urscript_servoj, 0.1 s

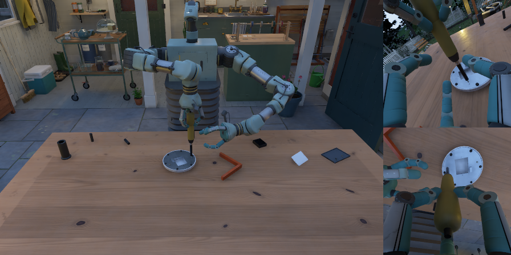R joints 106 10 -100 78 -106 104 -42, 535 -9 972, -1 0 -100, -26 -97 0, 22, tips 0 -19 145, 18 10 145, -16 9 145. L joints 62 49 -93 100 -144 -28 -48, 526 55 896, 35 -94 0, -94 -35 0, 58, tips 0 37 147, 32 -19 147, -32 -19 147. Torso joints 304. Base. Camera 1535 1 1545, -86 -1 -51, 0 100 -1
servoj([1.8424, 0.1793, -1.7503, 1.3622, -1.8472, 1.8237, -0.7279]) # right
rq_move(215) # right
set_thumb([0.000, -0.019, 0.145]) # right
set_index([0.018, 0.010, 0.145]) # right
set_middle([-0.016, 0.009, 0.145]) # right
servoj([1.0827, 0.8552, -1.6181, 1.7465, -2.5078, -0.4839, -0.8379]) # left
rq_move(151) # left
set_thumb([0.000, 0.037, 0.147]) # left
set_index([0.032, -0.019, 0.147]) # left
set_middle([-0.032, -0.019, 0.147]) # left
set_torso([0.304])
set_base([0.000, 0.000, 0.0000])

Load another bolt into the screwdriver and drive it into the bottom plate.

servoj([1.8399, 0.1755, -1.7512, 1.3574, -1.8473, 1.8229, -0.7288]) # right
rq_move(241) # right
set_thumb([0.003, 0.009, 0.128]) # right
set_index([-0.014, -0.013, 0.117]) # right
set_middle([0.010, -0.006, 0.127]) # right
set_index([0.032, -0.019, 0.146]) # left
set_base([0.000, 0.000, -0.0001])
